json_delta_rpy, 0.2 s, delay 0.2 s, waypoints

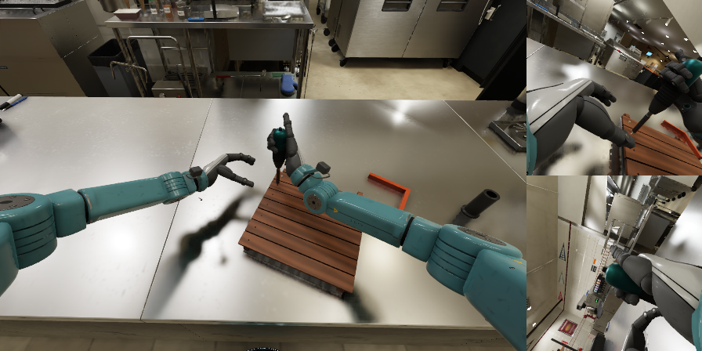R 617 6 233, 19 90 39, 98 -19 -4, 0, tips 65 97 78, 20 30 82, 5 25 67. L 606 40 102, -2 -95 -32, -100 2 0, 78, tips 15 -1 126, 21 -93 126, 4 -95 125. Base. Head 0 48. Camera 151 0 591, 67 0 -74, 0 -100 0

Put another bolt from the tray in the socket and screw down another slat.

{"right": {"position": {"x": 0.1, "y": 1.0, "z": -2.3}, "rotation": {"roll": -0.3, "pitch": 0.1, "yaw": 0.0}, "thumb": {"thumb_x": -0.9, "thumb_y": -0.7, "thumb_z": 1.7}, "index": {"index_x": 1.1, "index_y": 0.6, "index_z": -11.3}, "middle": {"middle_x": 0.3, "middle_y": 3.9, "middle_z": -5.5}}, "left": {"position": {"x": 0.2, "y": -20.5, "z": 30.8}, "rotation": {"roll": -14.4, "pitch": 0.5, "yaw": -0.1}, "grip": 0.63, "thumb": {"thumb_x": 0.1, "thumb_y": -6.6, "thumb_z": -1.6}, "index": {"index_x": 0.0, "index_y": 9.3, "index_z": -0.5}, "middle": {"middle_x": 0.0, "middle_y": 11.8, "middle_z": 0.2}}, "base": {"forward": 0.0, "left": 0.2, "turn_left": 0.0}}
